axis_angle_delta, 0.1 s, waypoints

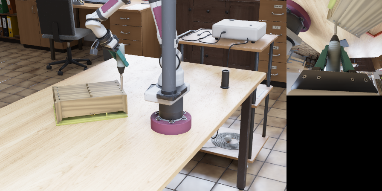R 251 -37 996, -19 -54 -82, 94 -34 0, 36. Camera -715 1460 1517, 47 -81 -35, -87 -49 -2

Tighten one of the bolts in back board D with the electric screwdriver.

position: -0.6 0.6 -0.8; rotation: -0.21 0.90 -0.38 0.3; gripper: 2.7
